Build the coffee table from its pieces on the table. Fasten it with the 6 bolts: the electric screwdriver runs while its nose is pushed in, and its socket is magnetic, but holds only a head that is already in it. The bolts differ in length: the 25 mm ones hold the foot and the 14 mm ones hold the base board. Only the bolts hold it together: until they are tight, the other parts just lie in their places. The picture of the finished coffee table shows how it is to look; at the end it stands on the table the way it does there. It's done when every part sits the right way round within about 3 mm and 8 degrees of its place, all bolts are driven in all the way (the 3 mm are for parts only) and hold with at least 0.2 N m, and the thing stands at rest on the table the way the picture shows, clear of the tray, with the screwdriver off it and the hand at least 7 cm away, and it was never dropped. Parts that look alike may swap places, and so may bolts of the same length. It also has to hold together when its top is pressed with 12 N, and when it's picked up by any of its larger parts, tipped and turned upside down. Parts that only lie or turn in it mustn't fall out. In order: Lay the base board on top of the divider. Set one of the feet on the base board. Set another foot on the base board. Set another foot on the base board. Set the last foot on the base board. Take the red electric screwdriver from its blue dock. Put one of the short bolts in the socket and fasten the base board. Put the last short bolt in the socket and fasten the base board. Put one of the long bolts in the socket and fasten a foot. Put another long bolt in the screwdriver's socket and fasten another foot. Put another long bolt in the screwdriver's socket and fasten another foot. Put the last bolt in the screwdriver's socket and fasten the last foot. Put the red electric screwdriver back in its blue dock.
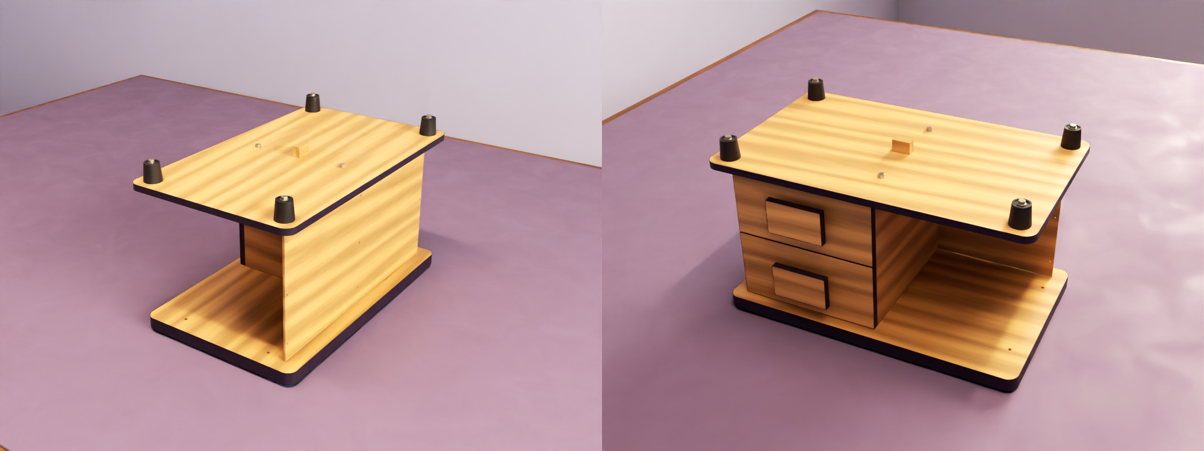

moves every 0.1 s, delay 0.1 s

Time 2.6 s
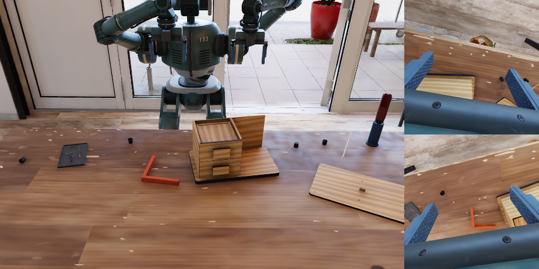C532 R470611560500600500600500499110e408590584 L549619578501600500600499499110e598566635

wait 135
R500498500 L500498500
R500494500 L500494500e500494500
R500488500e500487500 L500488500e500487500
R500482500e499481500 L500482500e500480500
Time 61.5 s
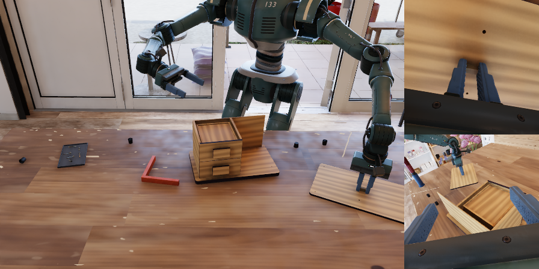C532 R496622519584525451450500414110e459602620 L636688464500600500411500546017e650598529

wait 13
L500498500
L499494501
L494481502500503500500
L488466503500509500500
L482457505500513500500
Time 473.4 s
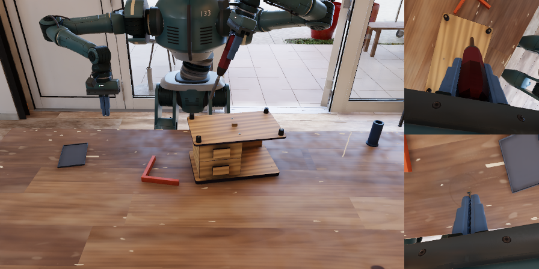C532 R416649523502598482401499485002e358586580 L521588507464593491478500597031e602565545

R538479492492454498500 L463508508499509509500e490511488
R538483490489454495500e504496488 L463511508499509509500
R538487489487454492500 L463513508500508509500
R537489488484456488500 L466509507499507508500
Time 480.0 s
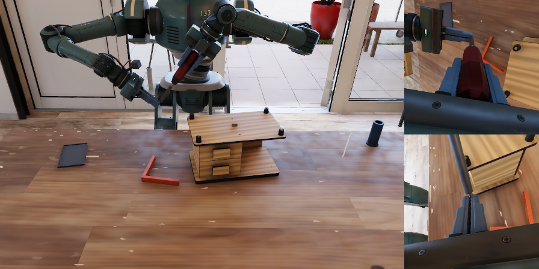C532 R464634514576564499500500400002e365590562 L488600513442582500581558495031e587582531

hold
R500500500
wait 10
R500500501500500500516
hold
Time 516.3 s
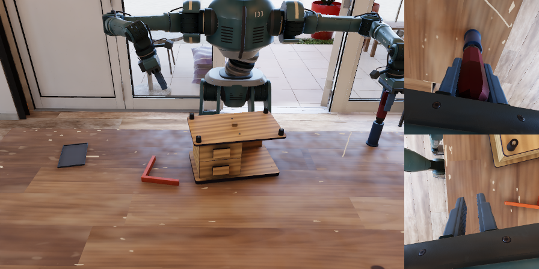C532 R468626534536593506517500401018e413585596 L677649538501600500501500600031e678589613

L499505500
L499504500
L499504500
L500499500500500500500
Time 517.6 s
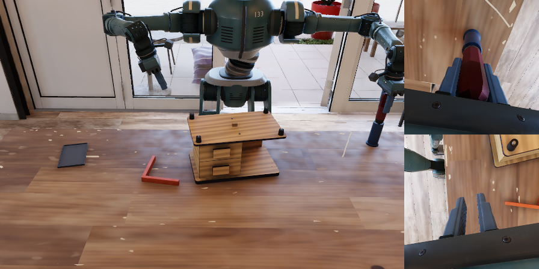C532 R468626534536593506517500401018e413585596 L677651538502600500501500600031e678589613

hold
hold
hold
L500500501
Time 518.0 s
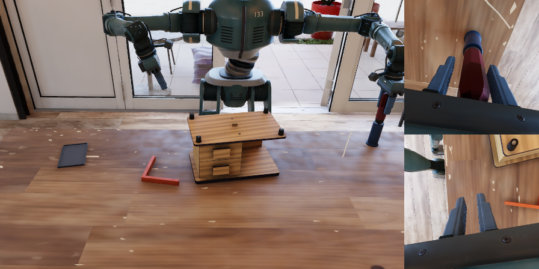C532 R468626534536593506517500401018e413585596 L676651538501600499501501600054e678589613

L500495500
L500490500
L500480501
L500470503
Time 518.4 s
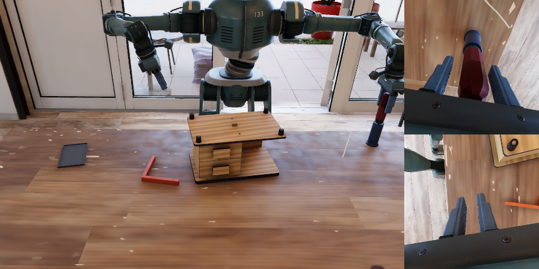C532 R468626534536593506517500401018e413585596 L676649538501600499501501600055e678589613

L500463502
L500461501
L500465499
L501470499
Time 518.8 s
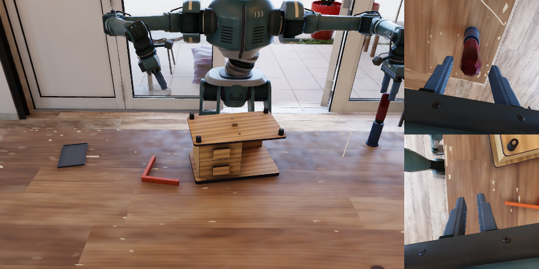C532 R468626534536593506517500401018e413585596 L676634539501600499501501600055e679588614

L501479499
L500487500
L500494500
hold
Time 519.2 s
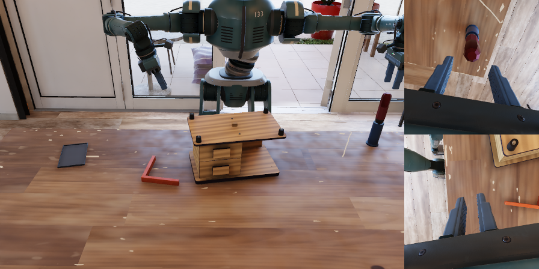C532 R468626534536593506517500401018e413585596 L676625538501600499501501600055e678587612

hold
hold
hold
hold
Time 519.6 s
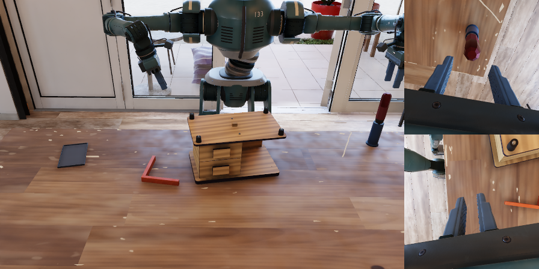C532 R468626534536593506517500401018e413585596 L676624538501600499501501600055e678587611

hold
hold
hold
hold
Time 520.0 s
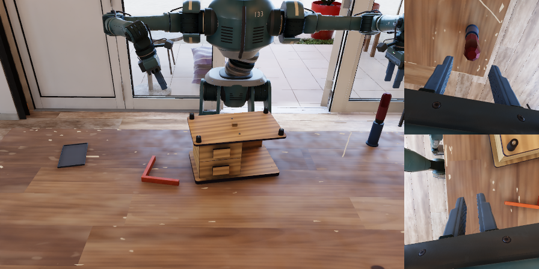C532 R468626534536593506517500401018e413585596 L676624538501600499501501600055e678587611

done
